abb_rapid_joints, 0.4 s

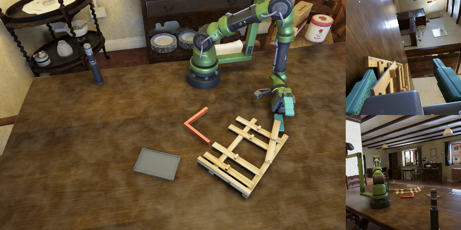R joints -54 49 5 123 -138 102 49, 376 216 830, 95 -28 -12, 12 -3 99, 94. Camera 884 -242 1508, -66 6 -74, 14 99 -4
MoveAbsJ [-53.8,49.1,5.2,122.8,-137.6,102.1,49.3], vmax, fine, tool0;
g_MoveTo 93.9;

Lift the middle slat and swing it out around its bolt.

MoveAbsJ [-53.6,49.4,4.7,122.4,-138.1,102.0,49.4], vmax, fine, tool0;
